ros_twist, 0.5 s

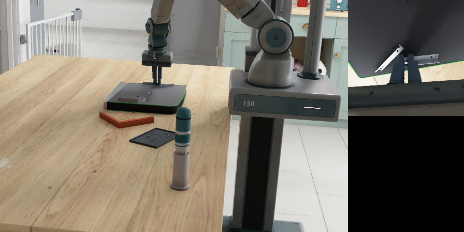R -199 -407 50, -19 1 -98, -5 -100 0, 6. Base. Camera 1964 -151 581, -95 -8 -29, -10 99 4

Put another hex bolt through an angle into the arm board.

twist: {linear: {x: -0.002, y: 0.000, z: 0.001}, angular: {x: -0.02, y: -0.02, z: 0.00}}
gripper: {position: 0.000}
cmd_vel: {linear: {x: 0.000, y: 0.000}, angular: {z: 0.000}}
